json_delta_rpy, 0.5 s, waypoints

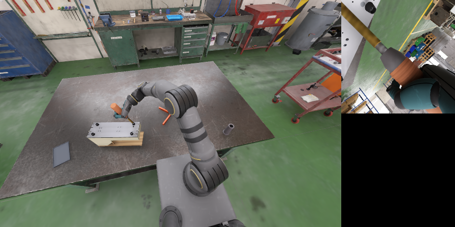R 420 377 1062, 14 97 -20, -97 9 -24, 0, tips 30 55 85, 17 30 60, 4 29 59. Base. Camera 12 145 1549, 58 -12 -81, -20 -98 0

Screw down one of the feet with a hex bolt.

{"arm": {"position": {"x": -0.6, "y": -0.6, "z": -6.8}, "rotation": {"roll": -0.2, "pitch": 0.0, "yaw": 0.0}, "thumb": {"thumb_x": -1.3, "thumb_y": 3.4, "thumb_z": -1.5}, "index": {"index_x": 1.1, "index_y": 8.9, "index_z": -13.1}, "middle": {"middle_x": 1.0, "middle_y": 10.0, "middle_z": -12.0}}}
